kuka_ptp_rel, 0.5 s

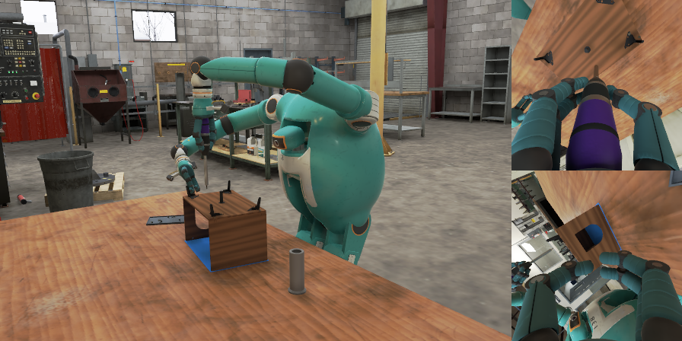R joints 26 76 -36 95 -37 55 -66, 415 -263 904, 16 88 -45, -50 -32 -80, 7, tips 0 -13 129, 12 12 131, -12 12 131. L joints 112 40 -80 76 -71 93 100, 500 43 1111, 2 -2 -100, 77 64 0, 21, tips 0 19 144, 12 -20 146, -12 -18 146. Torso joints 485. Base. Camera 1099 1338 1319, -51 -84 -20, -85 52 -3

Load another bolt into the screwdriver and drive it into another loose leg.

R: PTP_REL {A1 17.74, A2 4.94, A3 -18.68, A4 1.54, A5 -13.59, A6 -3.82, A7 54.40}
R: GRIP(7.1)
L: PTP_REL {A1 -3.49, A2 7.20, A3 -0.50, A4 -2.88, A5 -1.86, A6 0.90, A7 -10.79}
L: GRIP(6.1)
